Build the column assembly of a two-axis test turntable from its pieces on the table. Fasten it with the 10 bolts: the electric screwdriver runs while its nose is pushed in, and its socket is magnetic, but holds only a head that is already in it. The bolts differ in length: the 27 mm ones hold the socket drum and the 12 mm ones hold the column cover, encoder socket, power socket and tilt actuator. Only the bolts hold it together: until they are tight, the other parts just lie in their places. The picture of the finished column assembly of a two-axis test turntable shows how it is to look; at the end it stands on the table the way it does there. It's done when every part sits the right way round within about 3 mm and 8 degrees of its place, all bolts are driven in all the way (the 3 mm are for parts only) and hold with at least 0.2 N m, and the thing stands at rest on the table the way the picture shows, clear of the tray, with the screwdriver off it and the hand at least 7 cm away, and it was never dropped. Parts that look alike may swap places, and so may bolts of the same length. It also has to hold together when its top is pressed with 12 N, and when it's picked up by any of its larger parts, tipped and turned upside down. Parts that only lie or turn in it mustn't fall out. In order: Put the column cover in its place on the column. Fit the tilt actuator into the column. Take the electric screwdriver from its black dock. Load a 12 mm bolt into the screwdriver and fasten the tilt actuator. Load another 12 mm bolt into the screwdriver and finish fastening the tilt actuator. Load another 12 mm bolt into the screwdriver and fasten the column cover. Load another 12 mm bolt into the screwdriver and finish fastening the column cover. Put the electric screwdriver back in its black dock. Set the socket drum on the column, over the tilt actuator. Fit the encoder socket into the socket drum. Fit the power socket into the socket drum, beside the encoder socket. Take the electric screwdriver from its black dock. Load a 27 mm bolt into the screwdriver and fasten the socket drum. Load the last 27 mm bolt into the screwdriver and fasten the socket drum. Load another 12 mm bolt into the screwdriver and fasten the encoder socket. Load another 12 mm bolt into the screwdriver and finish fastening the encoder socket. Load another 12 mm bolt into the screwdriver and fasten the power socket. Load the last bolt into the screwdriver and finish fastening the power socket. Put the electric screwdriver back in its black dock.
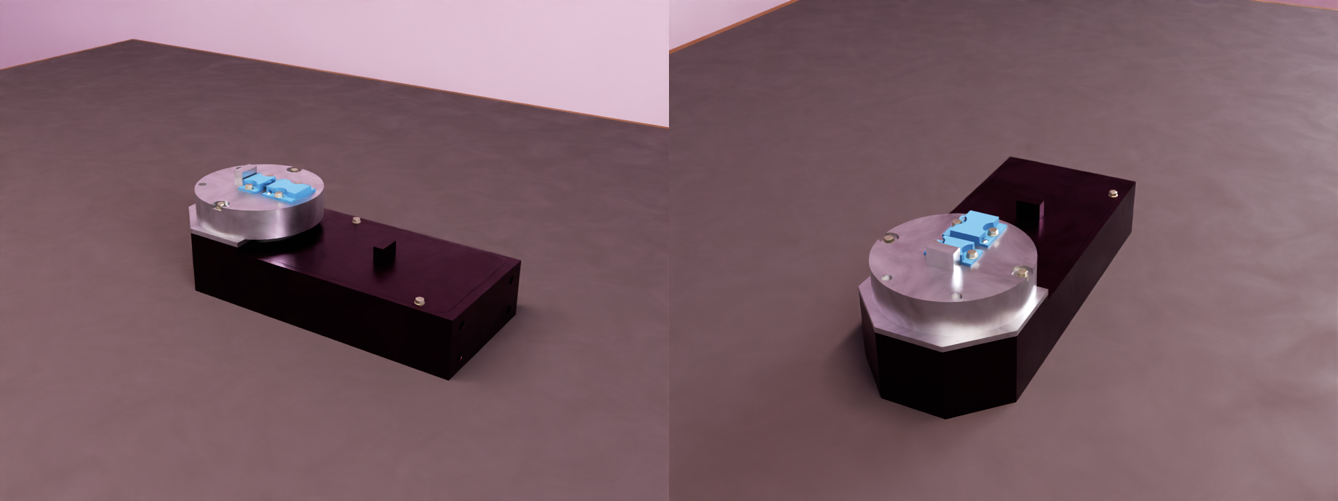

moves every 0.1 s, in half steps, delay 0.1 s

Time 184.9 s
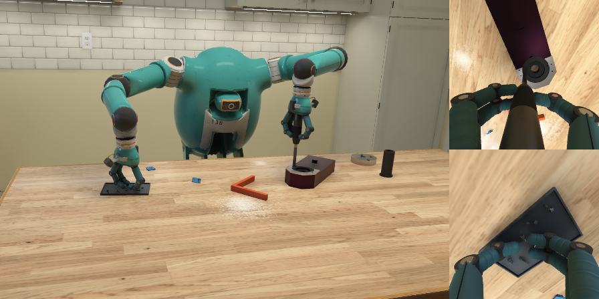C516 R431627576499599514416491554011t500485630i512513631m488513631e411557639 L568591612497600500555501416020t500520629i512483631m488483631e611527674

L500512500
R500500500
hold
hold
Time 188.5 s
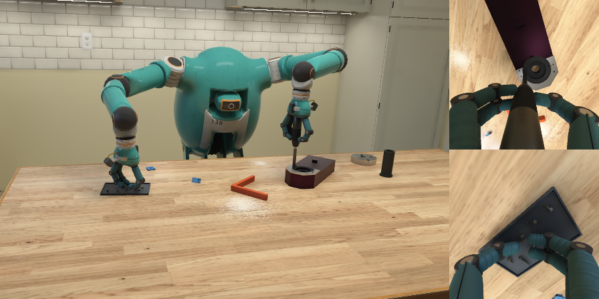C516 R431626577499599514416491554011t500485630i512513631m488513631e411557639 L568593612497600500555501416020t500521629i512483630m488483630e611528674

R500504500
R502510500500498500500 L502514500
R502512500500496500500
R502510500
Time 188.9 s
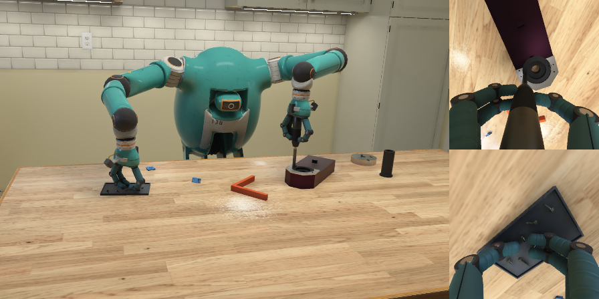C516 R432628577499599514415491553011t500485630i512513631m488513631e411558639 L568593612497600500555501416020t500521629i512483630m488483630e611528674

R500508498 L502514500
hold
hold
L502514498
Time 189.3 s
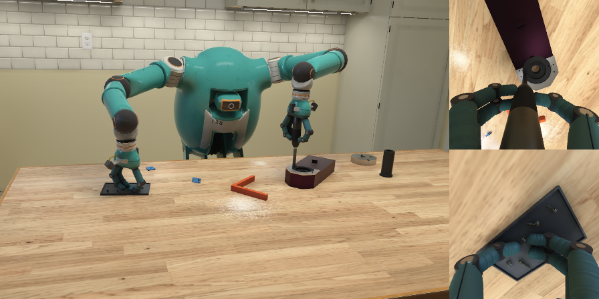C516 R432629577499599514415492552010t500486629i512513631m488513631e411558639 L568593612497600499555501417020t500521629i512482630m488483630e611528674

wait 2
Ri500501500
R500504500
Rt500501501i500500499
Rt500503499i500498499m500498499
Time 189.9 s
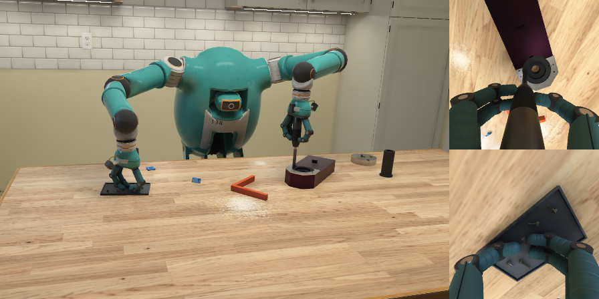C516 R432629577499599514415492552010t500486629i512513630m488513631e411558639 L568593612497600500555501416021t500521629i512482630m488483630e611529674

Rt500504498i500496498m500496498
Rt500505498i500496499m500496498
R500500498
Ri500498499m500498499
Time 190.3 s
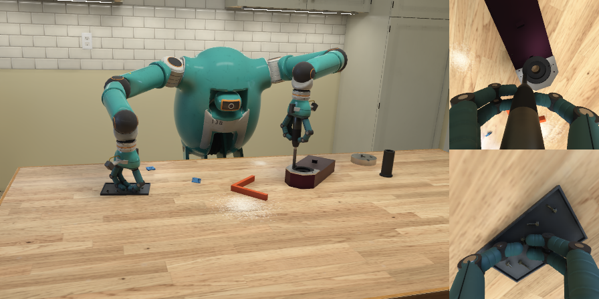C516 R432629577499599514415491552002t500490627i512510629m488510629e411558639 L568593612497600500555501416021t500521629i512482630m488483630e611529674

Rt500502500i500498500m500498500
Ri500498500m500498500
Rt500502500i500498500m500498500
Rt500496502i500502502m500502502
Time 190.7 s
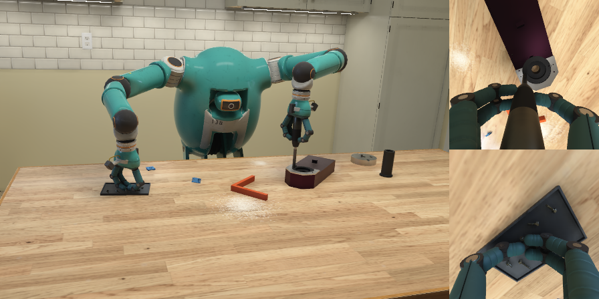C516 R432629577499599514415491552000t500493627i512508629m488508629e411558639 L568593612497600500555501416021t500521629i512482630m488483630e611529674

R500504498i500503502
R500502498t500496502
R500500500
hold
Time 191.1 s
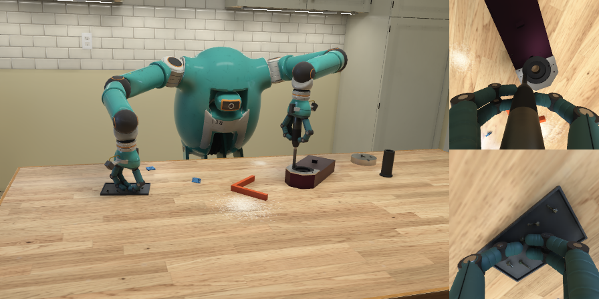C516 R432629577499599514415491552003t500489629i512510630m488510630e412558639 L568593612497600500555501416021t500521629i512482630m488483630e611529674

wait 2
Rt500499501
R500504498
R500506498
R500508498
Rt500502501i500498500m500498500
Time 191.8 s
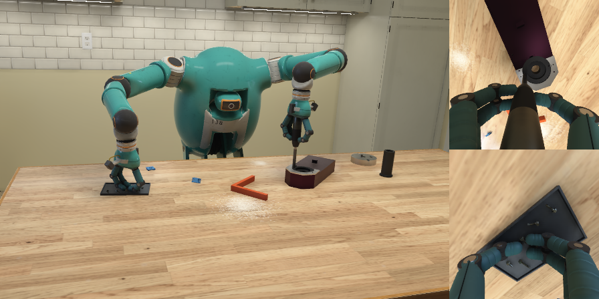C516 R432629577499599514415492552004t500489629i512510630m488510631e411558639 L568593612497600500555501416021t500521629i512482630m488483630e611529674

Rt500504500i500495500m500495500
L502516500
Rt500504501i500496501m500496500
Rt500499500i500501500m500499499 L502514500
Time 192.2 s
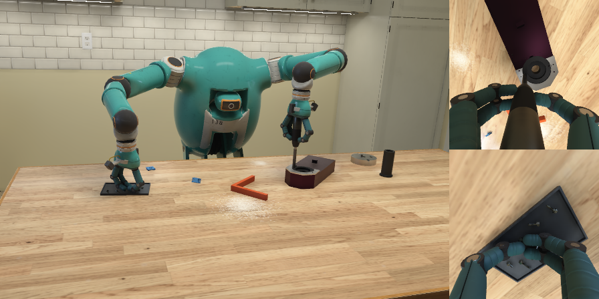C516 R432629577499599514415492552000t500493628i512506629m488506631e411558639 L568593612497600500555501416021t500521629i512483630m488483630e611529674

Rt500501499i500499500m500498499
Rt500502499i500498500m500497499
Rt500503499i500498500m500497499
Rt500501500i500499501m500498499
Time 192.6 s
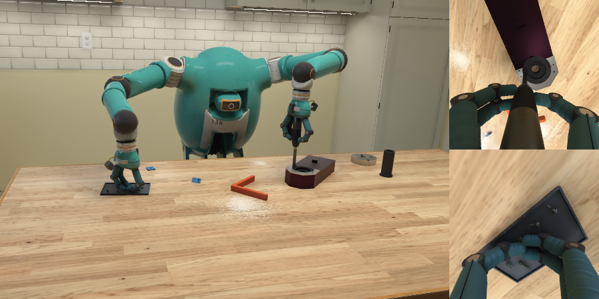C516 R432629577499599514415492552000t500494628i512505629m488504630e411558639 L568593612497600500555501416021t500521629i512483630m488483630e611529674

Rt500501500
hold
R500502500
R500500498
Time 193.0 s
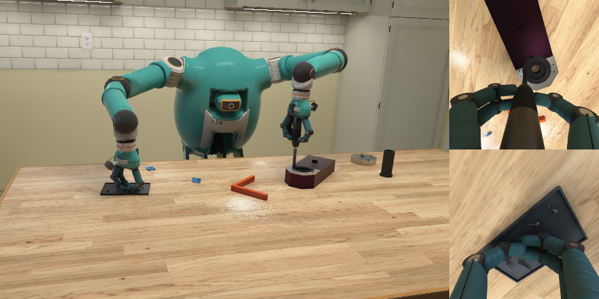C516 R432629577499599514415492552000t500494628i512505629m488504630e411558639 L568593612497600500555501416021t500521629i512483630m488483630e611529674

R500498498
R500494498
R500490498
R500490498
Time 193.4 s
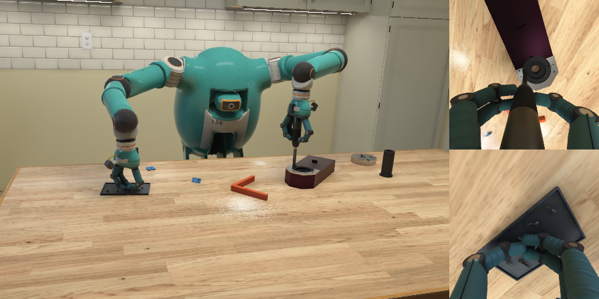C516 R431628577499599514415491552000t500494628i512505630m488504630e411558639 L568593612497600500555501416021t500521629i512483630m488483630e611528674

R500490500
hold
hold
hold
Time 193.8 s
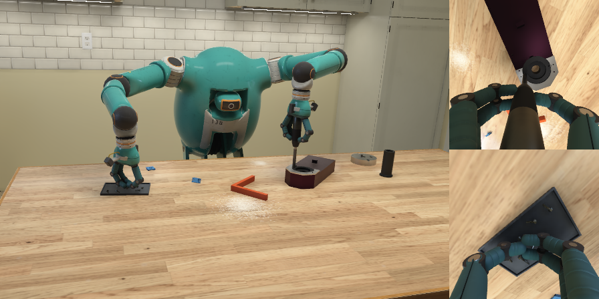C516 R431626577499599514415491552000t500494628i512505630m488504630e411557639 L568593612497600500555501416021t500521629i512483630m488483630e611528674

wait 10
R502496498 L502512500
R500488498 L502508500
R506478501500498498500 L502500500
R517468508501494496500 L502488500
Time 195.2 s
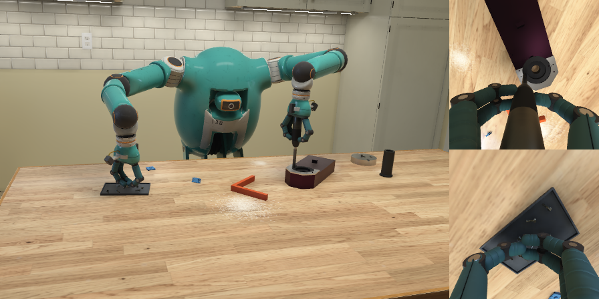C516 R432624577499599514415491552000t500494628i512505630m488504630e411557639 L568593612497600500555501416021t500521629i512483630m488483630e611528674

R533466517502488490500 L502476500
R555472530502480482500 L502460500m500512494
R571482540501474478500 L501450504497502505500i500513493
R581490544499470475500 L507460516495504513500
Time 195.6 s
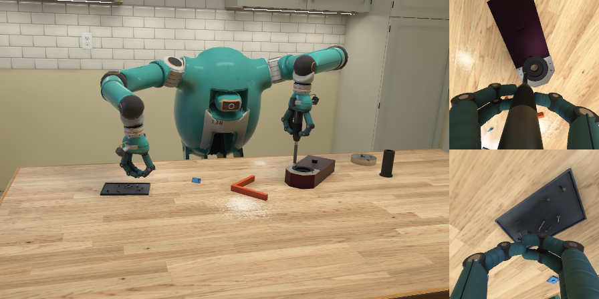C516 R441618582507599515409500541000t500494628i512505630m488504630e408554641 L568586612497600500555502416021t500521629i512483631m488483631e611526674

R589492544500468473500e488502508 L515472528493508525500
R589492544498468473500 L522488541489514541500
R586490545496470472500 L526500551485516550500
R586490545496470472500 L527506555480516553500e585534602
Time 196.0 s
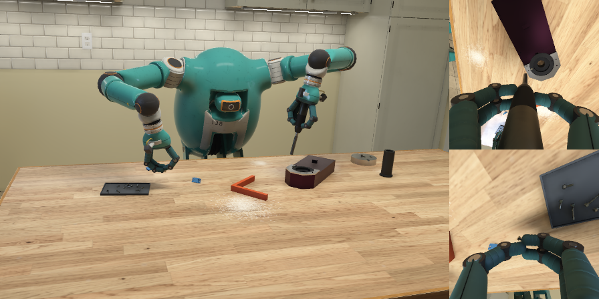C516 R461616591522596517404519518000t500494628i512505630m488504630e405555642 L571582619473596494547507412021t500521629i512483631m488483631e622527684

R588494546494470472500e502514502 L526512559478516555500
R588494547494470472500 L528512559478516557500e563538608
R589488544490472471500 L527506557476514556500
R588504549492472472500 L526522559477514552500
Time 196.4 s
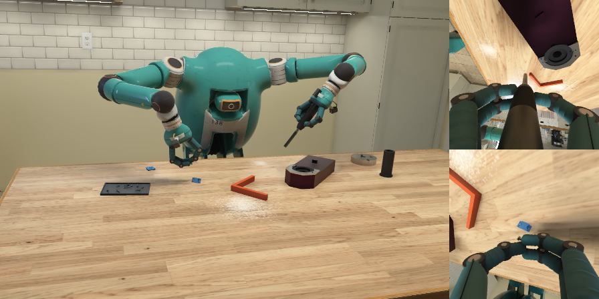C516 R481614602537591519408539495000t500494628i512505630m488504630e405557643 L576583631436575485532508406021t500521629i512483631m488483631e639534708

R587490543488472471500 L519510547473510547500
R585492545488472471500e515520497 L507516534479508539500
R587492543486474470500 L496516520486504526500
R586494545484476472500 L488512508493502513500
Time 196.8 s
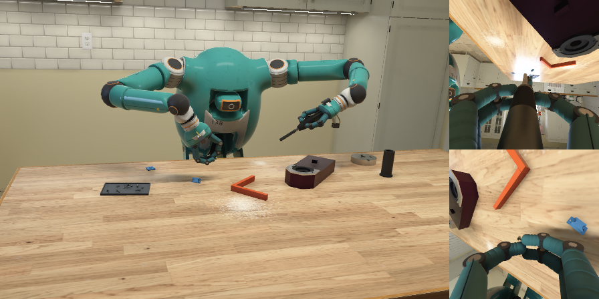C516 R501611612552583520422556471000t500494628i512505630m488504630e408563642 L579586641415548479524501403020t500521629i512483631m488483631e644541723

R586496547484476472500 L487510503
R586492545482476472500 L492502500
R588492546480476471500
R588492546480478471500
